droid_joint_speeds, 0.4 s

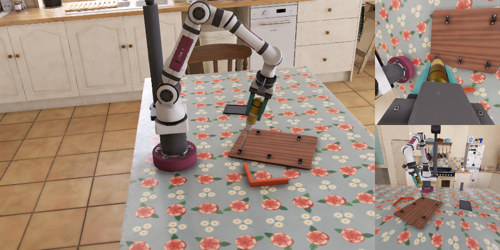R joints 10 19 110 -12 78 -101, 301 -14 176, -22 20 -95, 87 -41 -29, 36. Camera 45 -1306 819, 1 89 -46, 100 -4 -7

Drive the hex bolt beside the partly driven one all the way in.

[-0.12, -0.74, 0.80, 0.14, -0.85, 0.40, 0.67]
